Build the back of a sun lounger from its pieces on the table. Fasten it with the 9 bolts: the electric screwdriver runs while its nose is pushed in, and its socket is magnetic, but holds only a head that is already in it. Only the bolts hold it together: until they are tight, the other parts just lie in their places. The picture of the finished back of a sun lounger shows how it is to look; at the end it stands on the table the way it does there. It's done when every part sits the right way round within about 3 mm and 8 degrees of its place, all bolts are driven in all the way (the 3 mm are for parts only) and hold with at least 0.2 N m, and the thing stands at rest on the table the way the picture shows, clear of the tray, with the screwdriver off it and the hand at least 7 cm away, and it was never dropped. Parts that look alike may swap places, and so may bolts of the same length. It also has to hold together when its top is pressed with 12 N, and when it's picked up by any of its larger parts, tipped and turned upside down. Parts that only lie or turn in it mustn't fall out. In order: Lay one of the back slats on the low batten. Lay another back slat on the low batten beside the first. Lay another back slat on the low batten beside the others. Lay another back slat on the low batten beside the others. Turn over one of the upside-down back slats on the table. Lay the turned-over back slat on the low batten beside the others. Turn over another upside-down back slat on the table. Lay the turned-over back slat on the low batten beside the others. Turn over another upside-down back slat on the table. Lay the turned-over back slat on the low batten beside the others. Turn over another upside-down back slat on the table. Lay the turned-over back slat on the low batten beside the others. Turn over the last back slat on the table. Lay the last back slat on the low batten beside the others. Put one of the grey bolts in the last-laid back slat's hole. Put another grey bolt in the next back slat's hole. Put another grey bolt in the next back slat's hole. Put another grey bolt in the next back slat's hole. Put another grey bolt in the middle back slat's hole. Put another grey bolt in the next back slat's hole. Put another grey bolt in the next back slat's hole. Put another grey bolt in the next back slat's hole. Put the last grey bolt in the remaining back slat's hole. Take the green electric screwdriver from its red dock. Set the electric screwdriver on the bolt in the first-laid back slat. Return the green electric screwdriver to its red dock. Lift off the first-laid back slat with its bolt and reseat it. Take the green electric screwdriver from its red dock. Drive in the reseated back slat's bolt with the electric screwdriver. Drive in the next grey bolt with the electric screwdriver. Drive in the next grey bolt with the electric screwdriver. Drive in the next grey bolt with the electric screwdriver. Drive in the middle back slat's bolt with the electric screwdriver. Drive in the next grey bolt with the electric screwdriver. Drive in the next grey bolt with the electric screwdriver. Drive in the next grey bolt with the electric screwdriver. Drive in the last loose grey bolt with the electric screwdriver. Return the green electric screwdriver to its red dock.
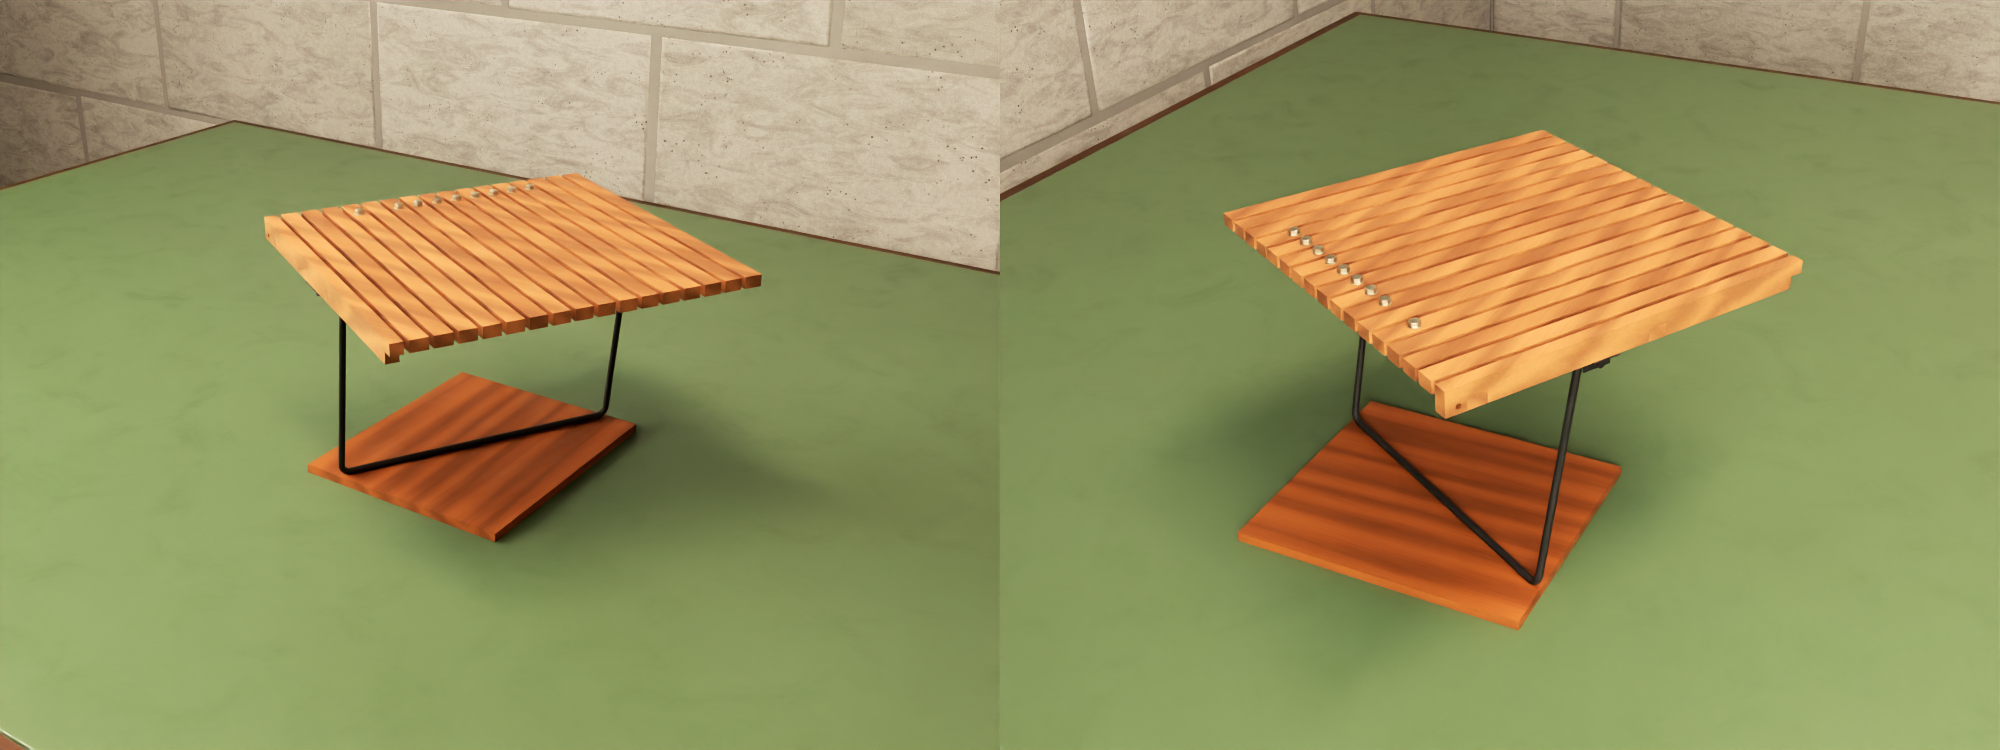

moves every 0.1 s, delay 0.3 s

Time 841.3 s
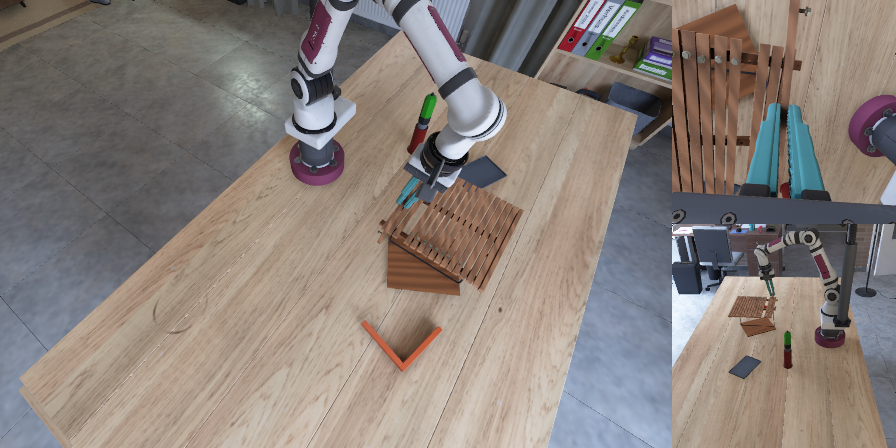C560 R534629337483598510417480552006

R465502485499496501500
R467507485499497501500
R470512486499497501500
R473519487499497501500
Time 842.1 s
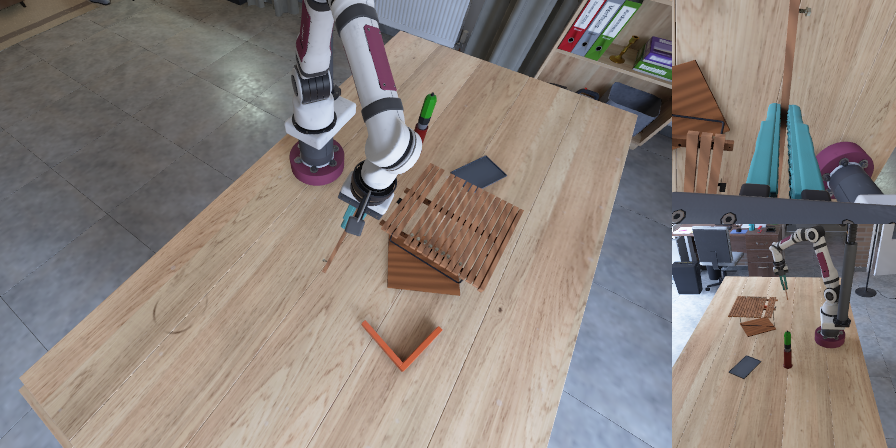C560 R505634325481598507412480544006

R497537499
R500537500499500499500
R502536500498500498500
R501536500
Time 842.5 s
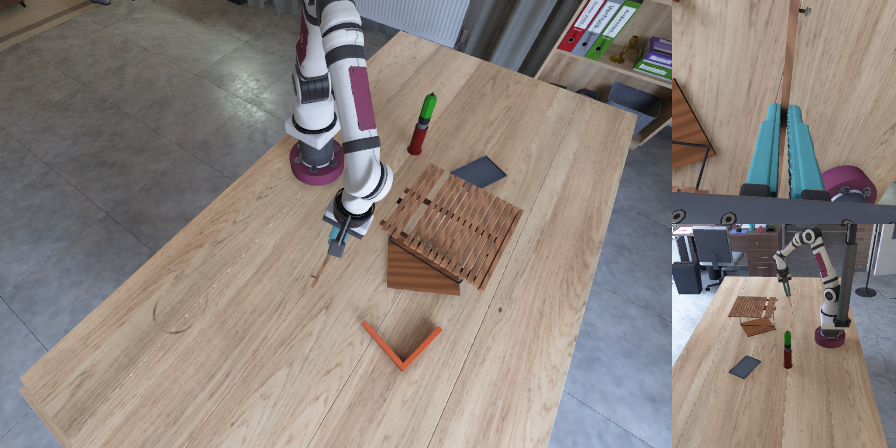C560 R499649322482598506411481542006

R500536500499500498500
R500530500498500497500
R500522500497500495500
R500516499497500493500
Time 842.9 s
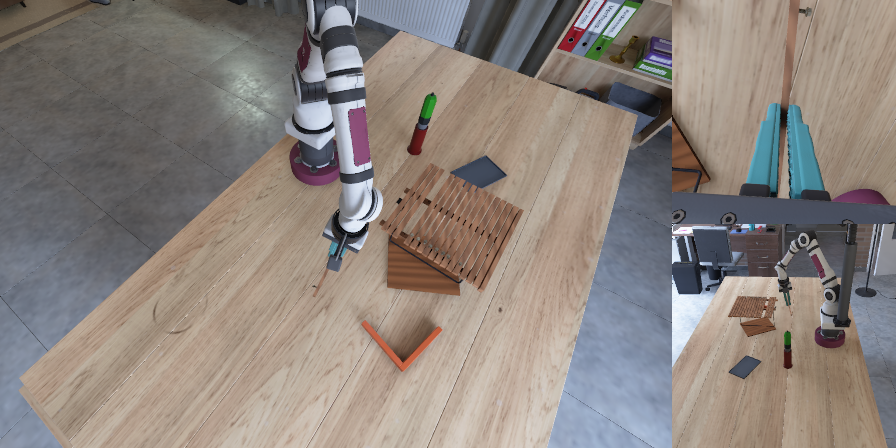C560 R499665322483598505411483542006

R500514499496500493500
R500511500496500494500
R500507500497500495500
R500504500
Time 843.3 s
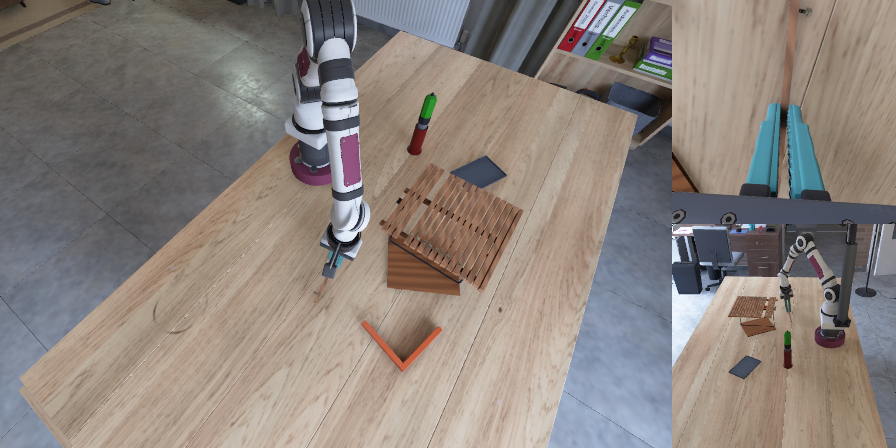C560 R499676322490600502410490542006

R500502500499500498500
hold
R500501500500500500534
R500501500500500500500
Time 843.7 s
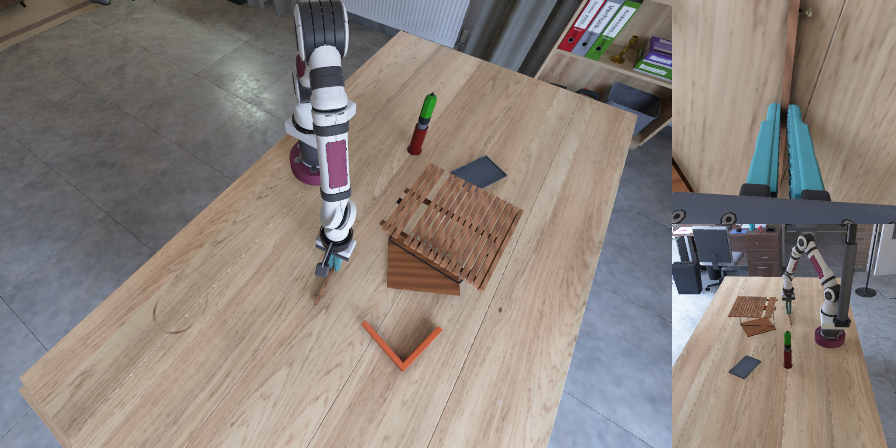C560 R499680322498600498410499543006

R500500500
hold
hold
hold
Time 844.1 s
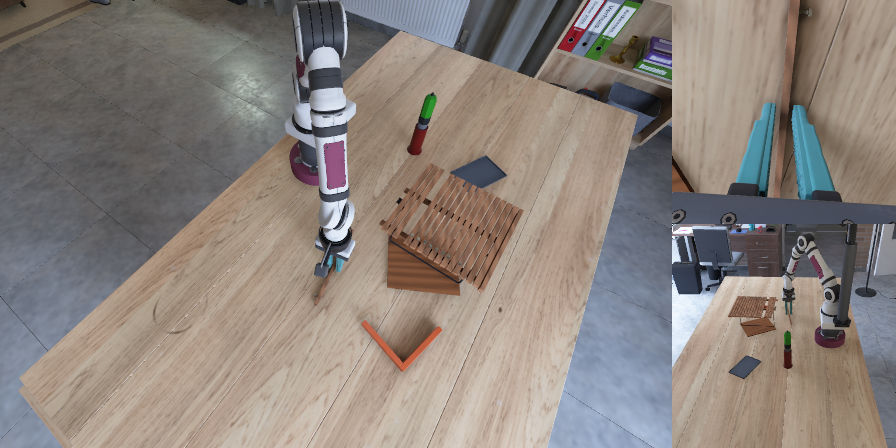C560 R499680322499600497410500543023

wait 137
R501500500
R504500498502499499500
R506499497503499499500
R506499497
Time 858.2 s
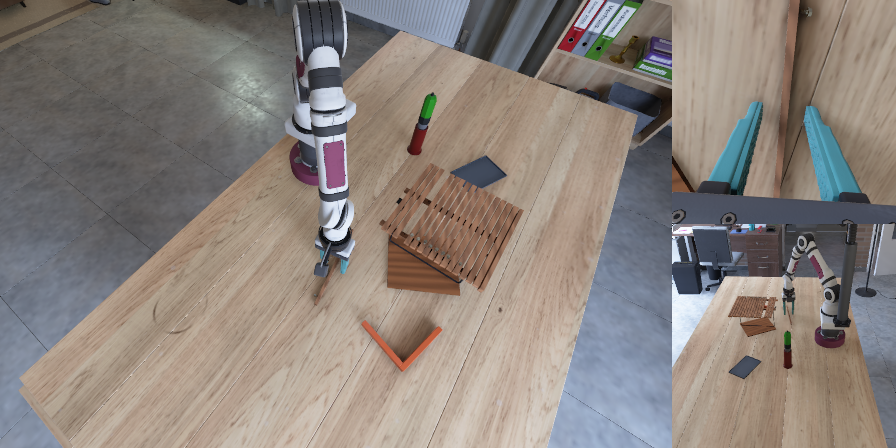C560 R499680322499600497410500543040

R506500497
R505500498
R504500498
R504499498
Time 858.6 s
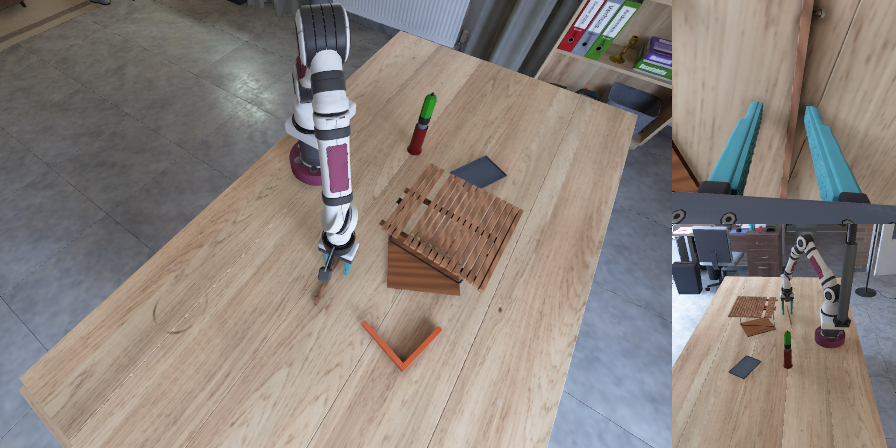C560 R502680321500600500409500542040

R504499499
R504499499
R504499498
R504499497
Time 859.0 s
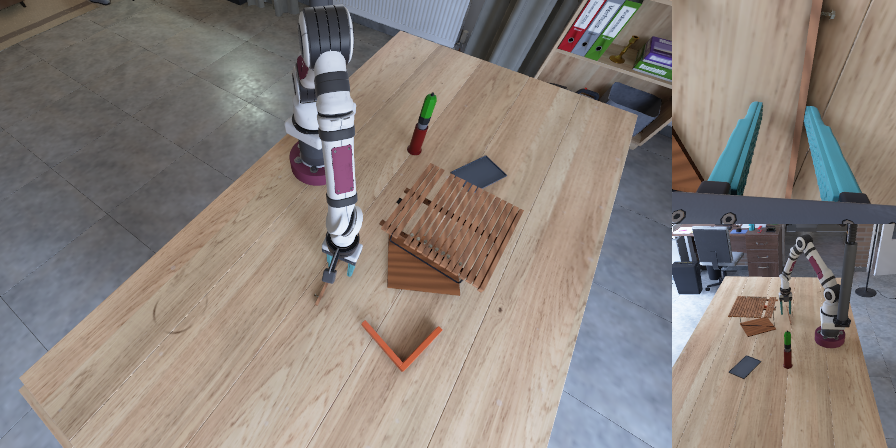C560 R504680320500600500409500542041

R504499498
R504499499
R503499499
hold
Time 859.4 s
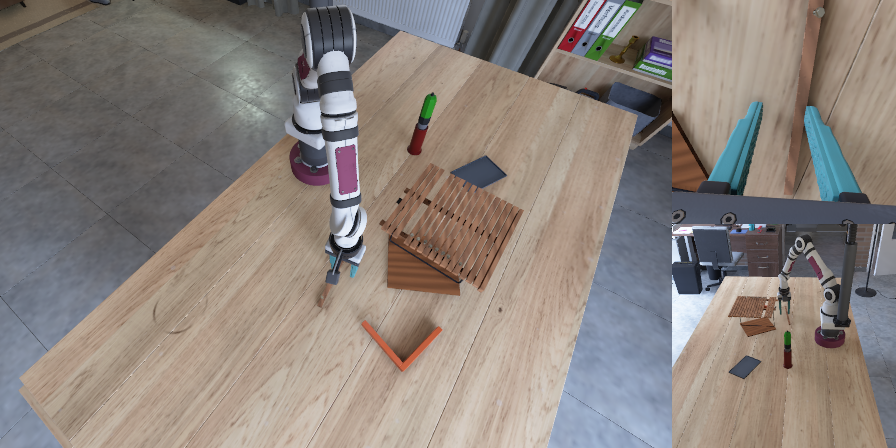C560 R505679319500600500409500542040

hold
hold
hold
hold
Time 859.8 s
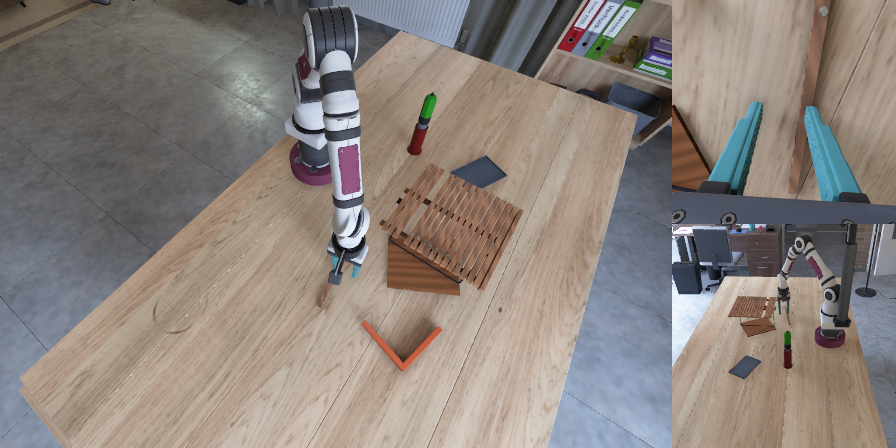C560 R506679319500600500409500542040

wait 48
R499493499
R497484498500500500484
R491481493
R483483486
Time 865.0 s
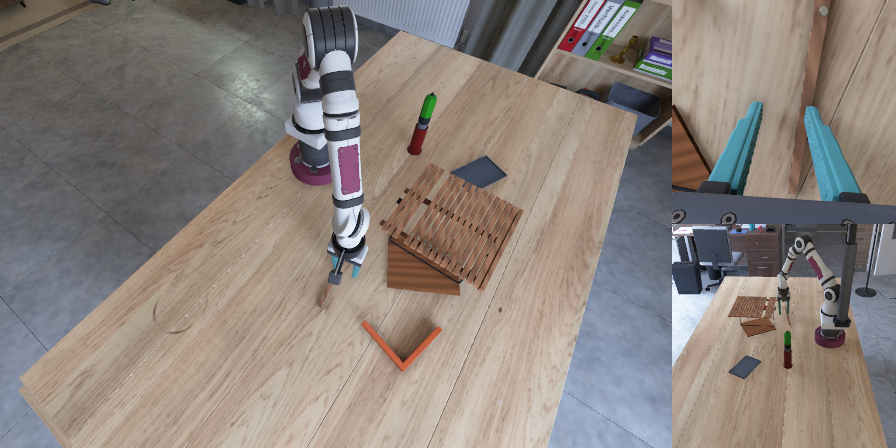C560 R506679319500600500409500542040

R480487483
R481492484
R488496490
R495499496
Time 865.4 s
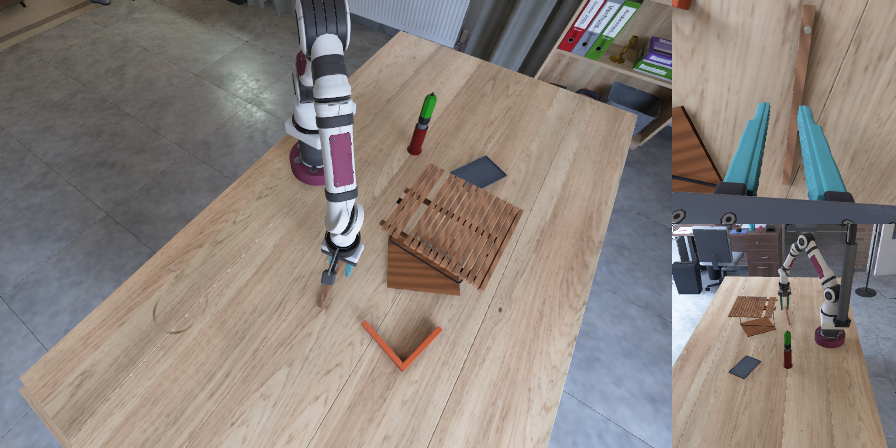C560 R502672316500600500409500542024

hold
hold
hold
hold
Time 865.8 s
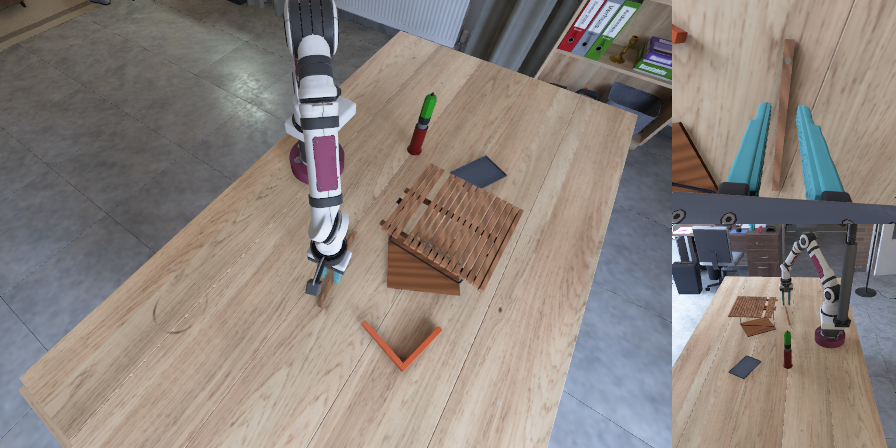C560 R497669311500600500409500542024

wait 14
R500505500
R500515499
R500520499
R500519499
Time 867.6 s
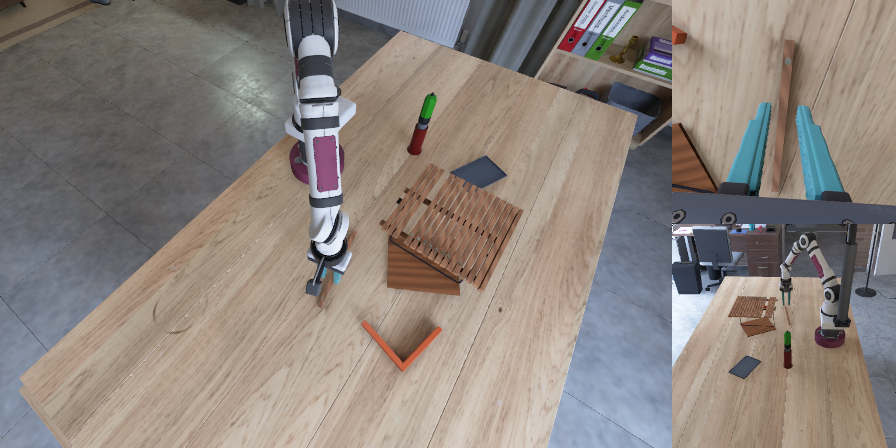C560 R497670311500600500409500542024

R500514499
R500510500
R500507500
R500504500
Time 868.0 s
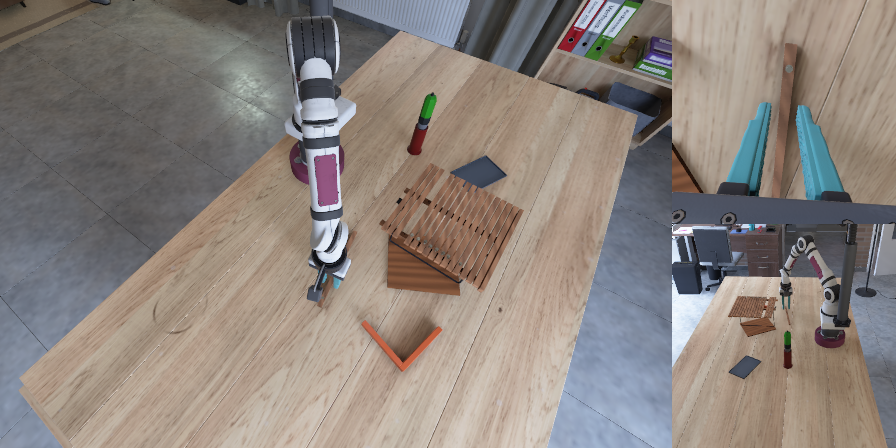C560 R497677311500600500409500542024

R500502500
R500502500
hold
R499501500
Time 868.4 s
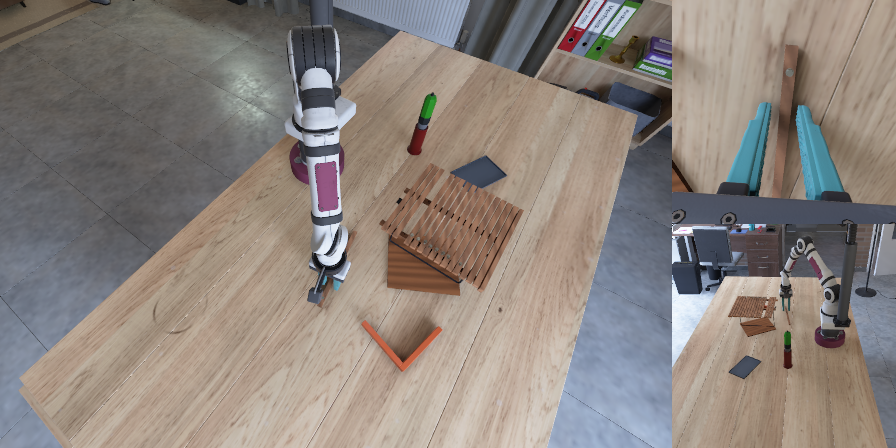C560 R497680310500600500409500542024

R499501500500500500483
hold
hold
hold
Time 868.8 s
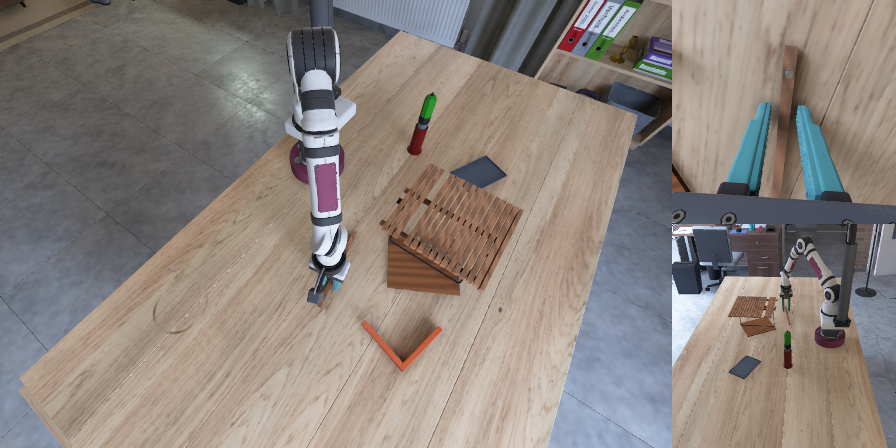C560 R497681310500600500409500542024

hold
R500500500500500500496
hold
R500500500500500500504
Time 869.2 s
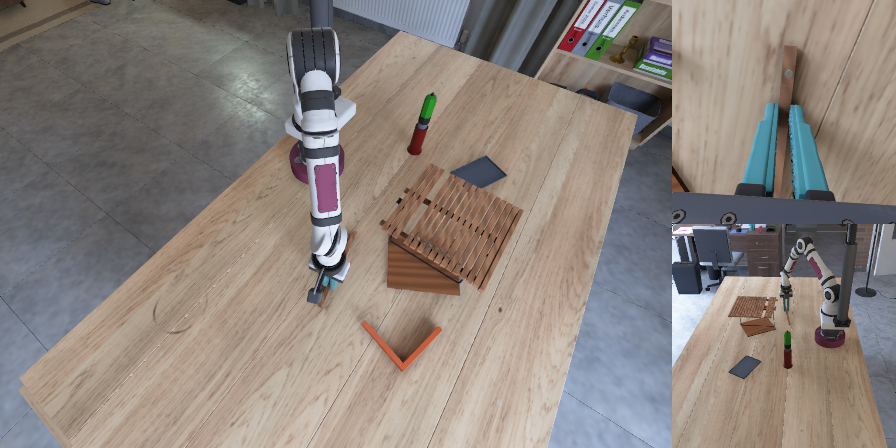C560 R497681310500600500409500542010

hold
hold
hold
hold
hold
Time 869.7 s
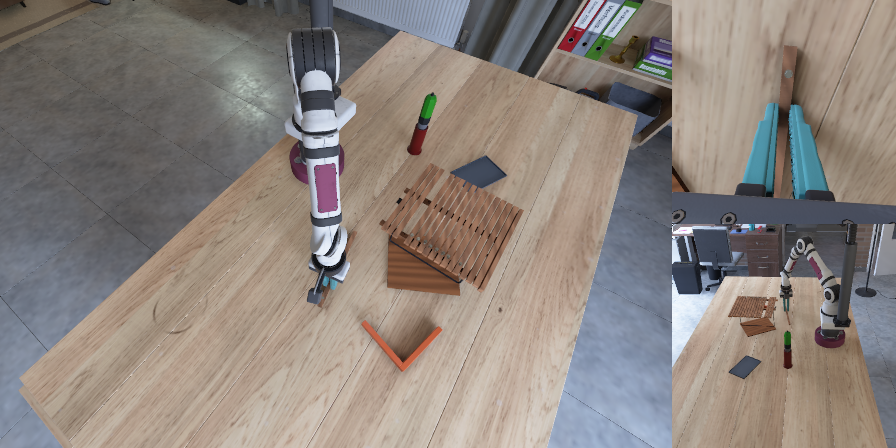C560 R497681310500600500409500542010

hold
hold
hold
hold
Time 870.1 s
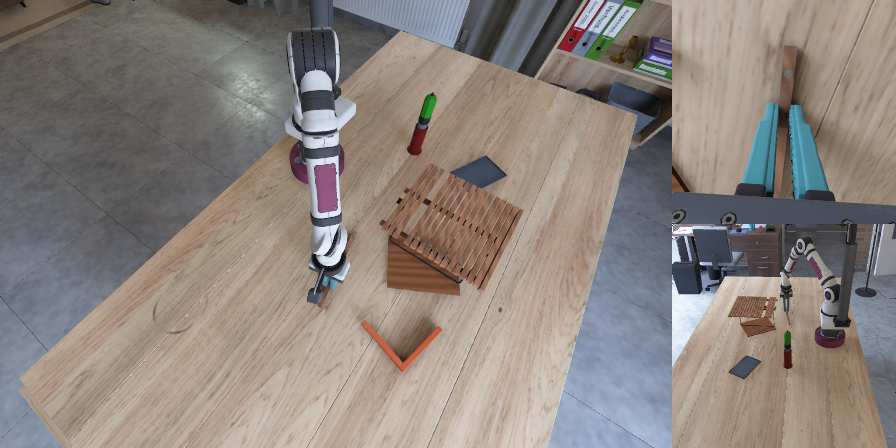C560 R497681310500600500409500542010

hold
hold
hold
hold
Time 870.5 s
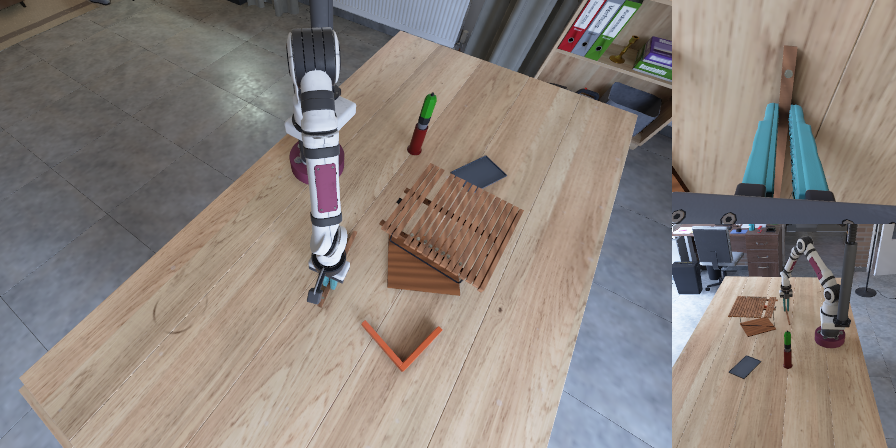C560 R497681310500600500409500542010

hold
hold
hold
hold
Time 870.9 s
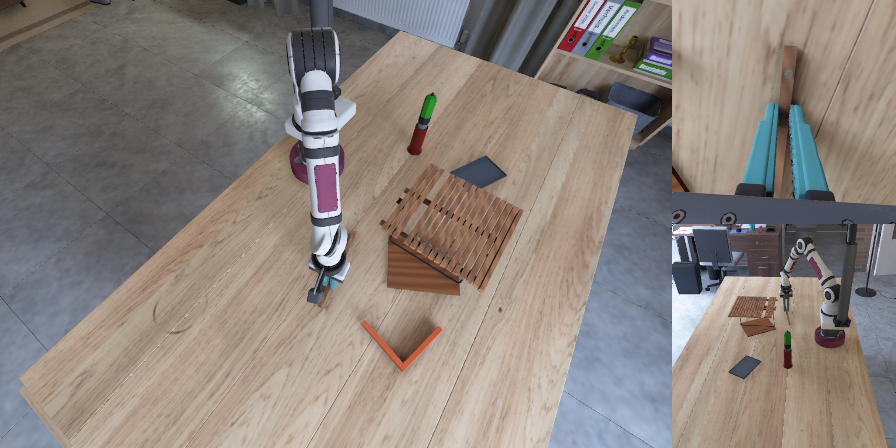C560 R497681310500600500409500542010

hold
hold
hold
hold
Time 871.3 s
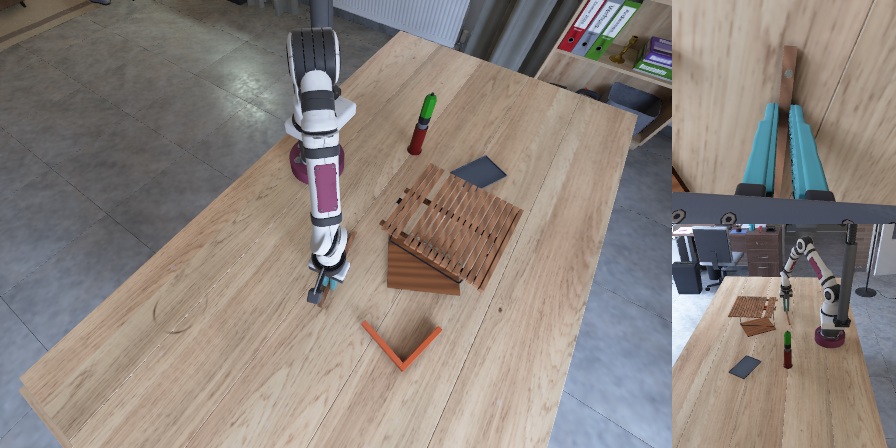C560 R497681310500600500409500542010

hold
hold
hold
hold
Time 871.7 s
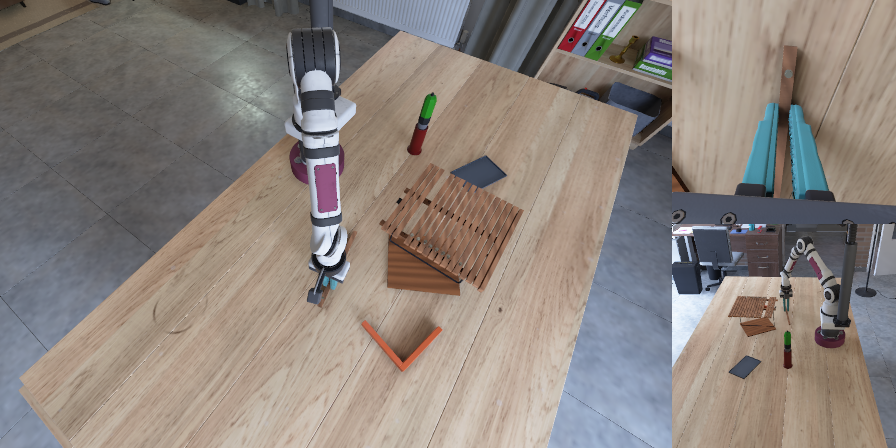C560 R497681310500600500409500542010

hold
hold
hold
hold
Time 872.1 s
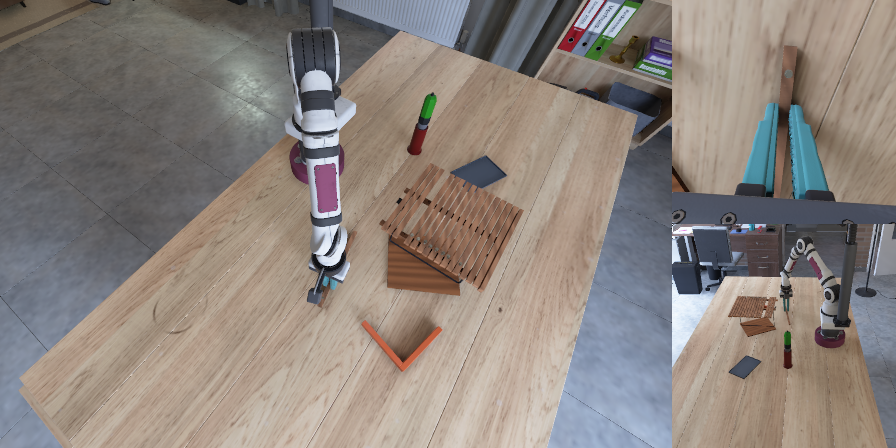C560 R497681310500600500409500542010

hold
hold
hold
hold
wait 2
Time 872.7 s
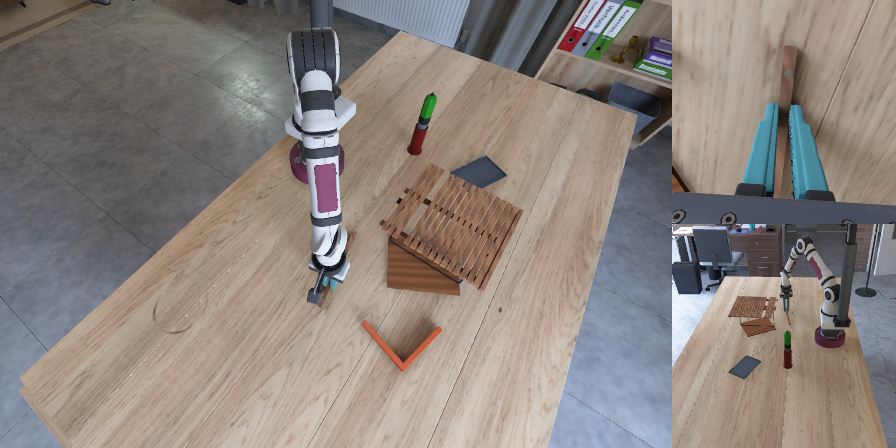C560 R497681310500600500409500542010

hold
hold
hold
hold
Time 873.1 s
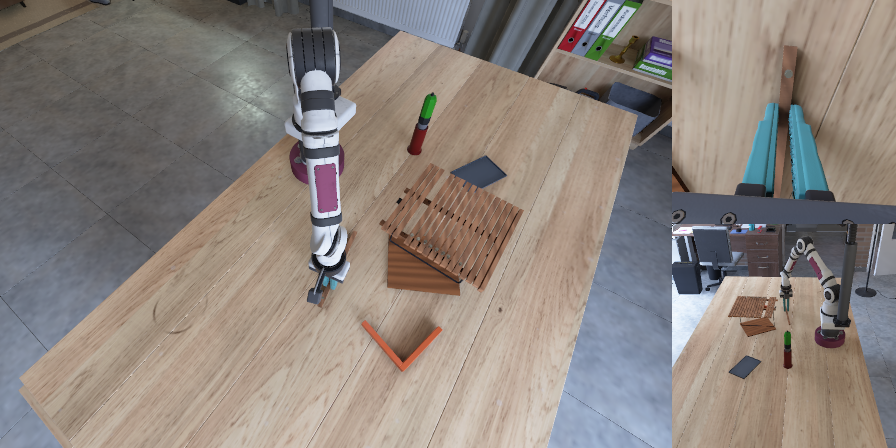C560 R497681310500600500409500542010

hold
hold
hold
hold
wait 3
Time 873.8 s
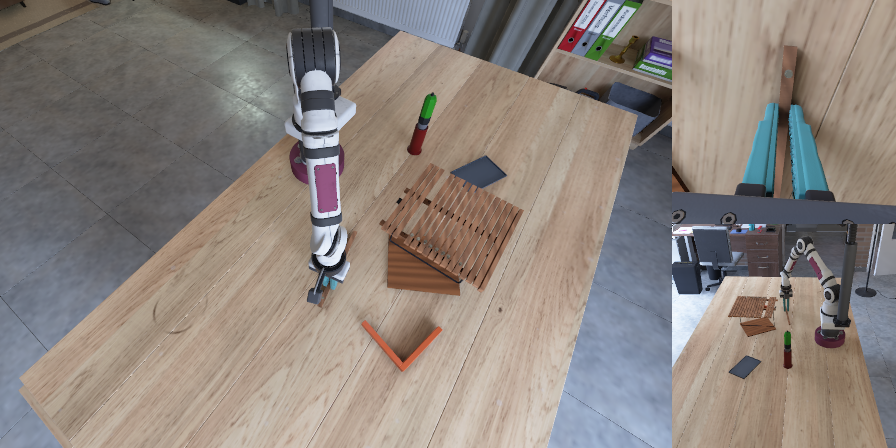C560 R497681310500600500409500542010

hold
hold
hold
hold
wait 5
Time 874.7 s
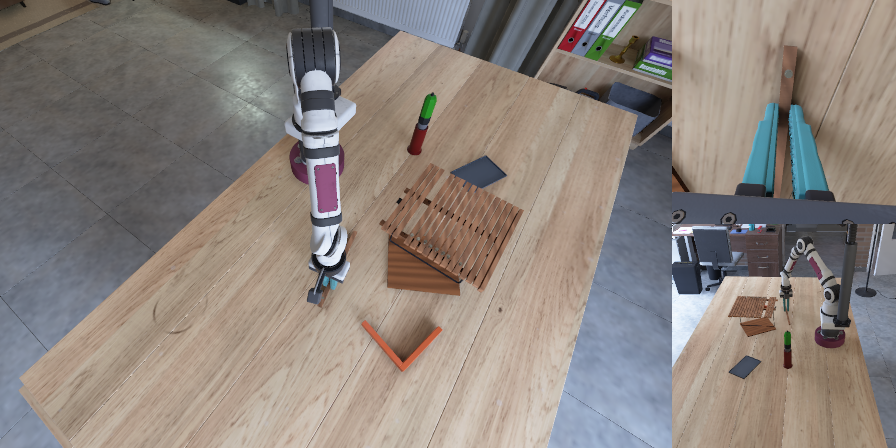C560 R497681310500600500409500542010

hold
hold
hold
hold
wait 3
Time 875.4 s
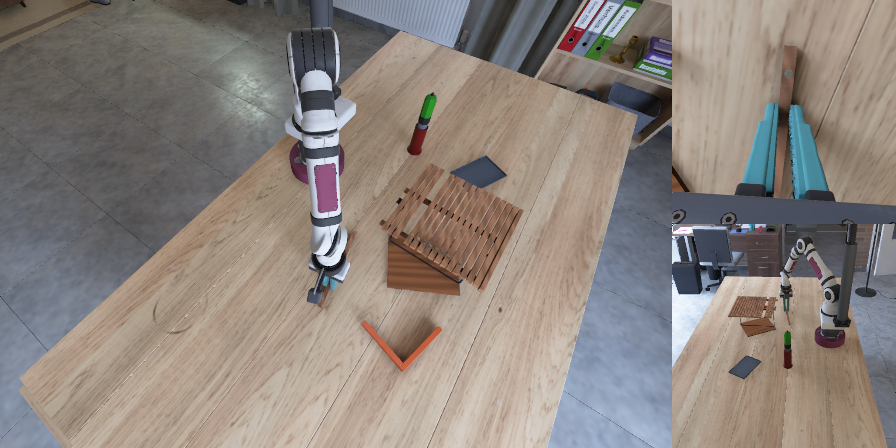C560 R497681310500600500409500542010

hold
hold
hold
hold
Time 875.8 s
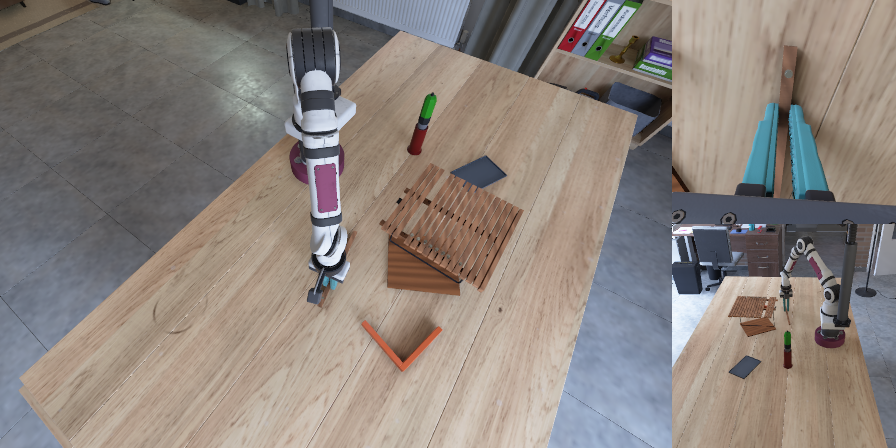C560 R497681310500600500409500542010

hold
hold
hold
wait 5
R500495500
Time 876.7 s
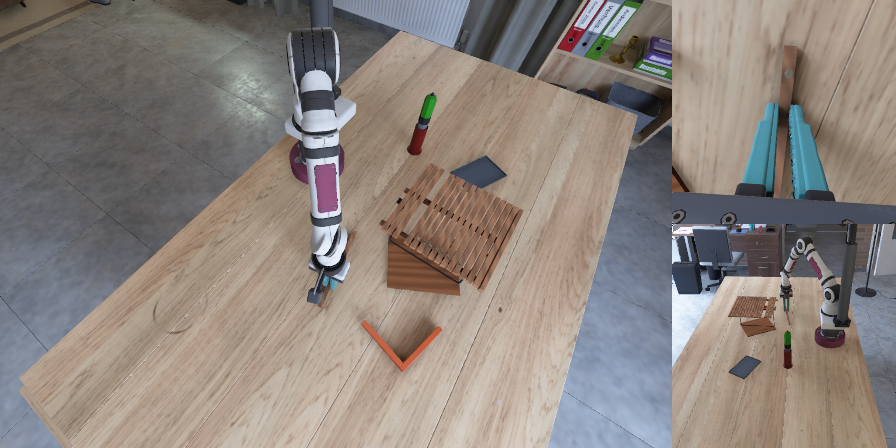C560 R497681310500600500409500542010

R500484498499500500500
R502473491497500499500
R507464478493500499500
R511459468490500499500
R512458466488500499500
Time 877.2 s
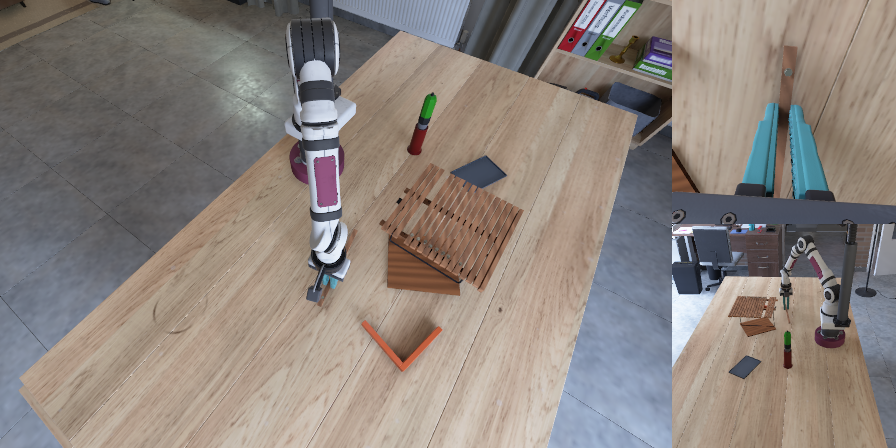C560 R497678310500600499409500542010

R511458467487501498500
R510456469487501497500
R510454472488500497500
R510453475488500498500
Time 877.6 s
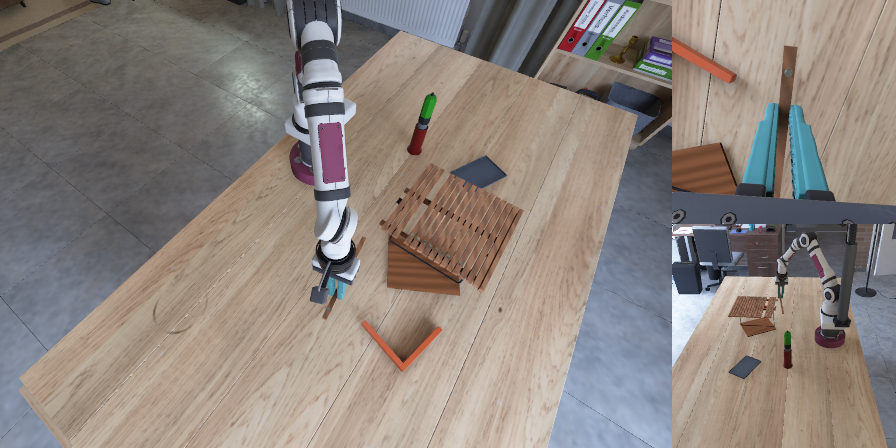C560 R501658297502599483409509542010

R511452478488501498500
R513450481488501497500
R517450486489500496500
R523453495492501496500
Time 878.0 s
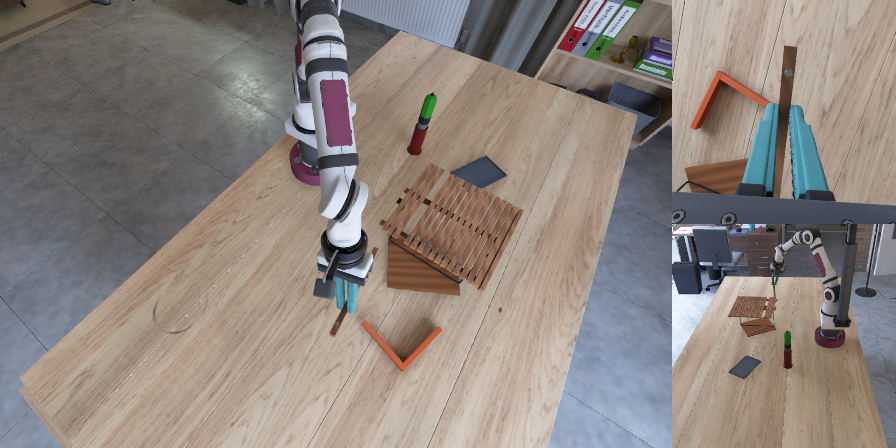C560 R505640286504594467410518540010

R530460505495501495500
R538471515499502494500
R541482524504502495500
R542492530507502496500
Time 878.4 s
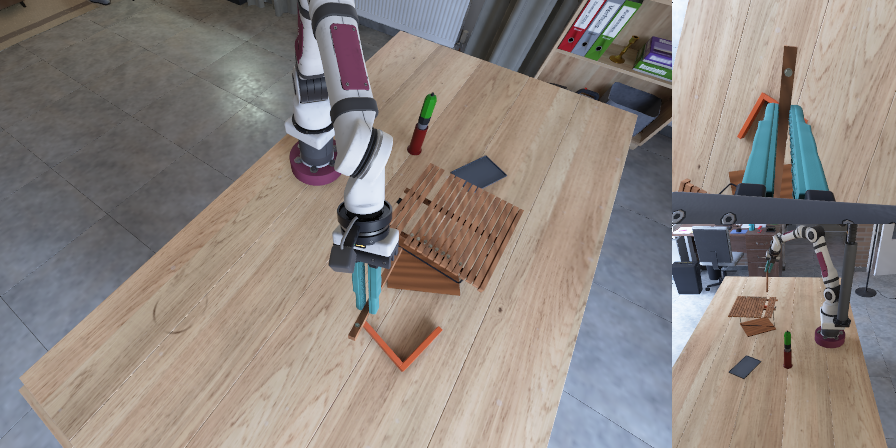C560 R513619280508588453412528538010

R541500535509503496500
R538504540511503497500
R534508544512503499500
R529513546513504500500
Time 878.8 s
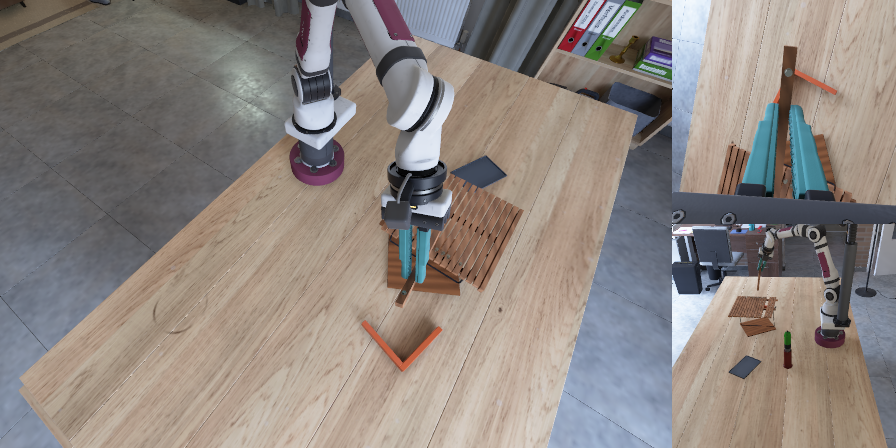C560 R532609292513589456416533543010

R520520547513504503500
R509528546514503505500
R499533545515503507500
R492536543515503509500
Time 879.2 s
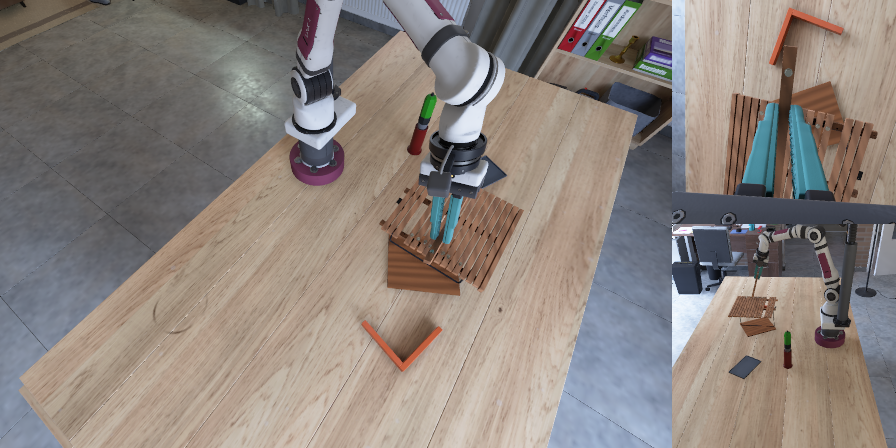C560 R546613311511595470419526553010

R490535537512502508500
R492529523508501505500
R495522511504500503500
R498513504
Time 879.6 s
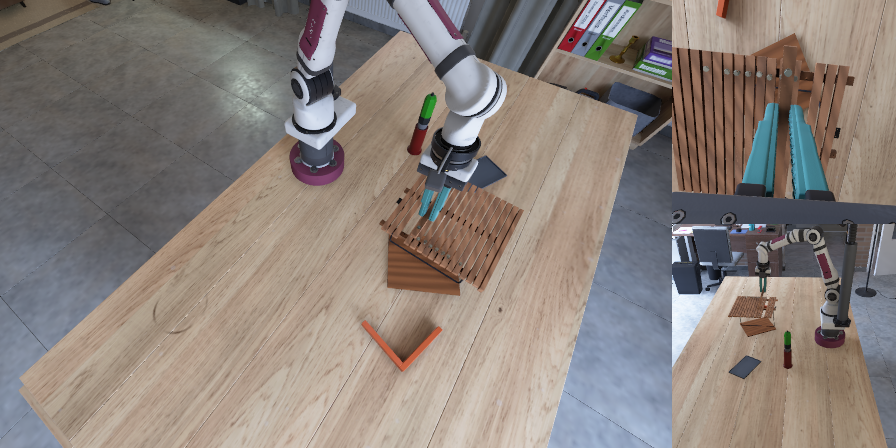C560 R545627329499599489420506559010

hold
hold
hold
hold
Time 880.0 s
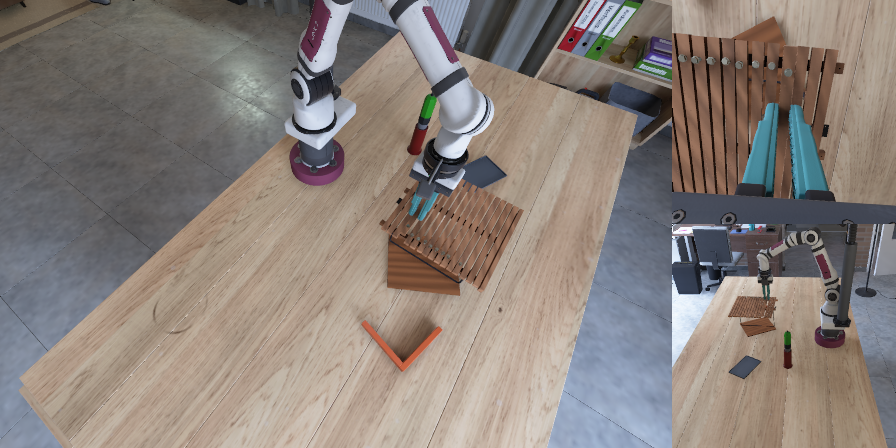C560 R543635334496600494420500559010

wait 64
R500501500
R500503500
R500504500
R500505499
R500505499
R500504500
R500504500
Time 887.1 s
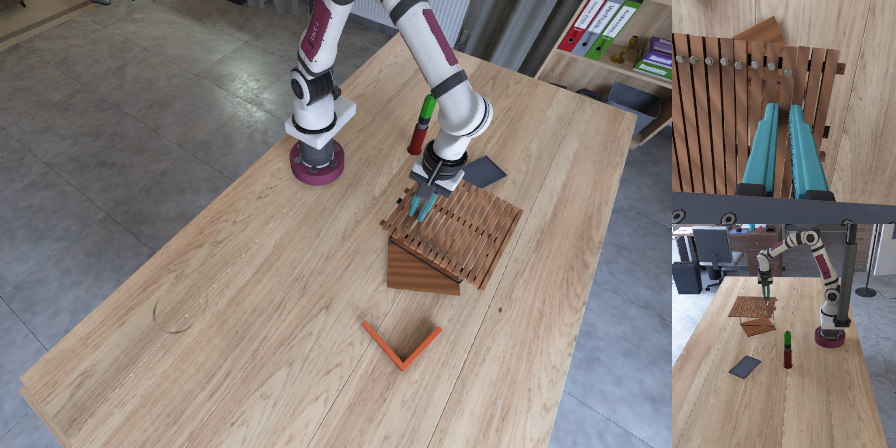C560 R543636334496600494420500560010

R500503500
R500502500
hold
R500501500
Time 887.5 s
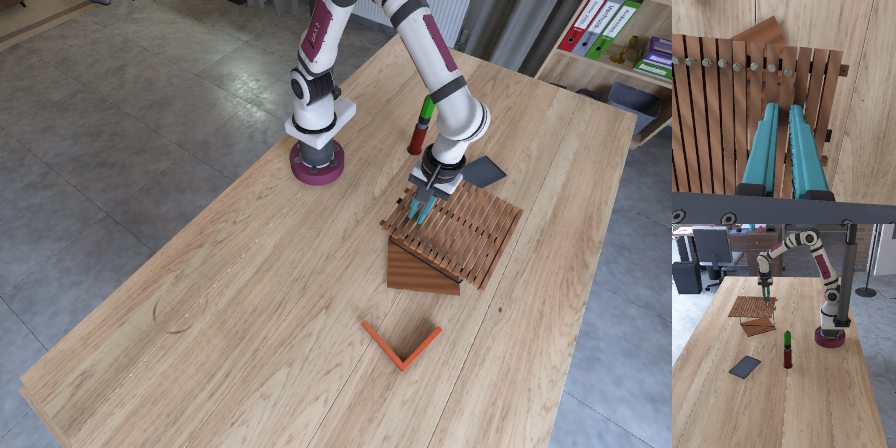C560 R544638333496600494420500560010

hold
hold
hold
hold
